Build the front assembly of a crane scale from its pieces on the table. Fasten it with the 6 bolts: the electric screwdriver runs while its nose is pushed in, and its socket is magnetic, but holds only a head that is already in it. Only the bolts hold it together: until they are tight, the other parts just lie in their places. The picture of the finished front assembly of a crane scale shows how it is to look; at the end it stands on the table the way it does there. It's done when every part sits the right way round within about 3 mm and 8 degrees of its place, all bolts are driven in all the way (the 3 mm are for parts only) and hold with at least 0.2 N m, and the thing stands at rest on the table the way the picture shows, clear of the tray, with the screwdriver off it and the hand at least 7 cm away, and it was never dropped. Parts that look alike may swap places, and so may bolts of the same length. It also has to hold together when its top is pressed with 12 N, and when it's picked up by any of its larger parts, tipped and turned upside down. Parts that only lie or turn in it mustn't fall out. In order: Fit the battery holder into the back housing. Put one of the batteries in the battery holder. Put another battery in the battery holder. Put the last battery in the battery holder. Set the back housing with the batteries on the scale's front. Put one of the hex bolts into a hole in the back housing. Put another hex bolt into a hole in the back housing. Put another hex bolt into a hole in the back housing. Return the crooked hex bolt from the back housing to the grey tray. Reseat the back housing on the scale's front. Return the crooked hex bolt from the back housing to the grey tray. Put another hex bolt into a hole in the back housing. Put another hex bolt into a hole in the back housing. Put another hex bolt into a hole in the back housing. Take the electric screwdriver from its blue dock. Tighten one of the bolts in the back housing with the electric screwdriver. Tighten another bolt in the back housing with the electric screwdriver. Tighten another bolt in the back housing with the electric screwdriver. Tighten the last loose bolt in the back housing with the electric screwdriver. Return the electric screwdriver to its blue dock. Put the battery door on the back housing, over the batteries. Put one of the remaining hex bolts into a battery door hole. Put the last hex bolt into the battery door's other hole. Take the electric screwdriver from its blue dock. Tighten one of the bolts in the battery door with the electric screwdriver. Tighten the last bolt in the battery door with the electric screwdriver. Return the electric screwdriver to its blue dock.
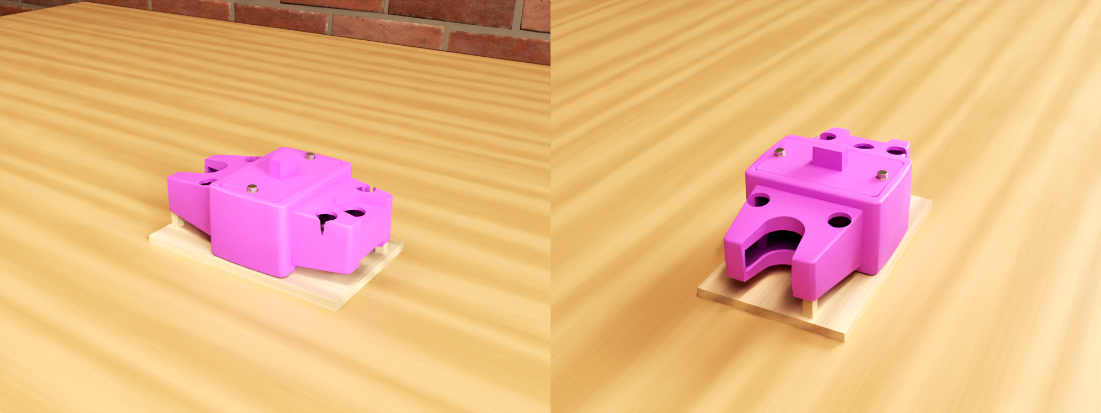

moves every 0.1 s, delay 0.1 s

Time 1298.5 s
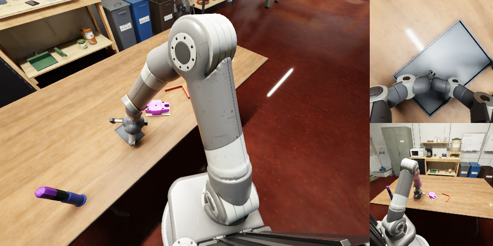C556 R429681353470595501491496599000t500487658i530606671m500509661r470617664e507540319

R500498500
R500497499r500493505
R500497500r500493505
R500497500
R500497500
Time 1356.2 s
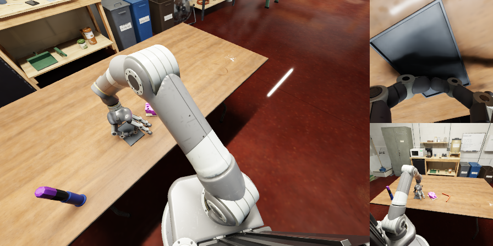C556 R426679351515595472594495533000t500486658i530612667m500508660r470605671e480557323

R500497501m500497499
R500497500i500498501
R500497500i500500499
R500498500i500500499
R500498500i500497501
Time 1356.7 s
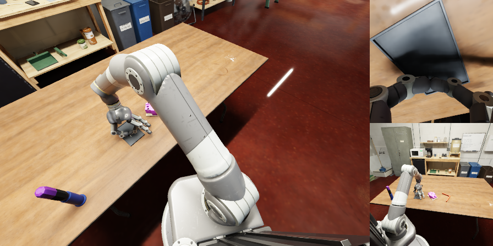C556 R426677351515595472594495533000t500487658i530609669m500508660r470605671e481556323

hold
Ri500497502
hold
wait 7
R501499500m500498499
R501491502t500502499i500502499r500502499
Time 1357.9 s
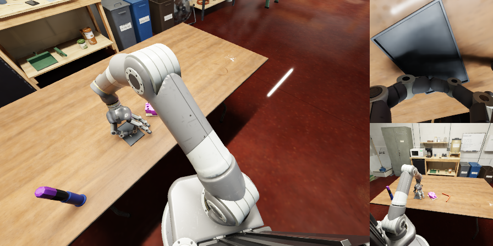C556 R426677351515595472594495533000t500487658i530605671m500508660r470605671e481556322

R502480504i500504498m500499500r500503498
R504469507i500505497r500505497
R508464510501500501500i500505497r500505496
R513469518503501502500i500505497r500505496
R518478527504502503500i500505497r500505497
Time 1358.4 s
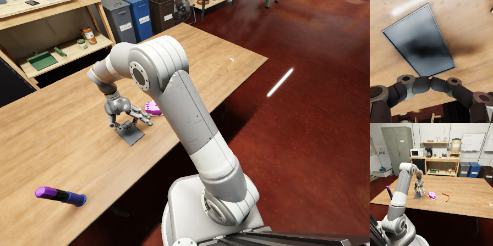C556 R429662356513596474595496532000t500487658i530612667m500508660r470611667e487549319

R523489535505503504500i500503497r500504497
R526498538507503505500i500502498m500499500r500503498
R527502538508503505500i500502498e520495504
R526503537508503505500r500502499
R525504536508503504500i500502499
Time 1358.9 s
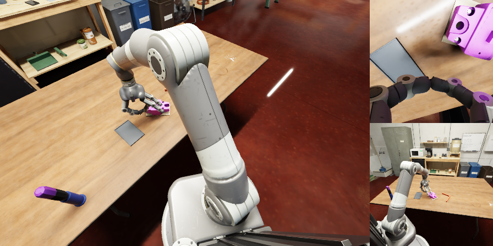C556 R443659377503599486596501527000t500487658i530616664m500508660r470617664e497545321

R524504535508504504500
R520503529506503504500
R515502522505502503500r500500499
R510501515505502502500
R506500509r500501499
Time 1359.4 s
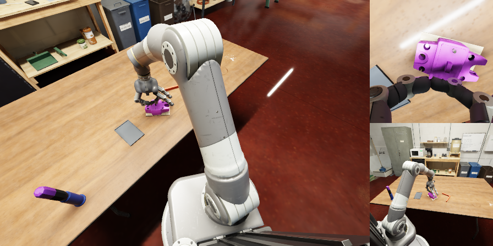C556 R452661392496600497597505522000t500487658i530617663m500508660r470616663e503544323

R503499505501501501500
Ri500500499
R500500500501500500500
Ri500501499m500499499
hold
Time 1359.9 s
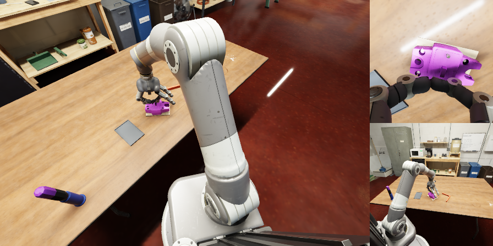C556 R453661393495600498598505522000t500487658i530617663m500508660r470618662e503544323

hold
hold
Rt500501500m500498499
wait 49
R501500499
R505501494499500502500
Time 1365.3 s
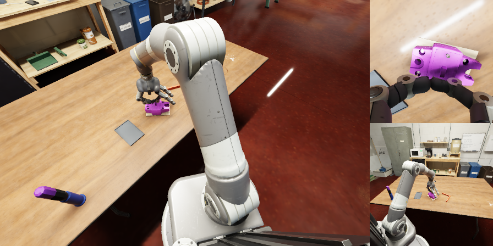C556 R453661393495600498598505522000t500487658i530618662m500508660r470618663e503543323

R508501490499500503500
R509501490500500503500
R508503490499500503500
R505505493499500502500
R504506498
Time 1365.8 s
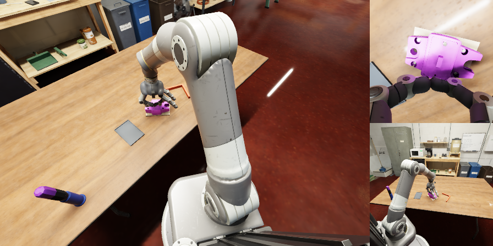C556 R457663388490599497597510522000t500487658i530618662m500508660r470618663e508540320

R501504500
hold
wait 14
R500500501
hold
hold
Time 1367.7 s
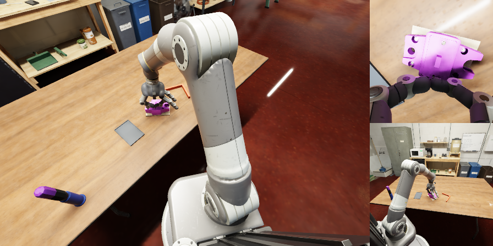C556 R457664388490599497597510521000t500487658i530618662m500508660r470618663e508541321

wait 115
R499501499
hold
hold
hold
hold
hold
hold
hold
hold
hold
hold
hold
hold
hold
hold
hold
R500500500501500501500
